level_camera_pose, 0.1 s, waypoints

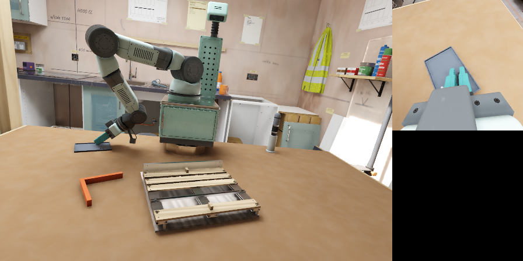R -404 375 980, -77 64 -5, -6 0 100, 11. Camera 1160, 3 27 96, 99 -11 0
R399594495423564495494500600011

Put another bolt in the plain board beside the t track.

hold
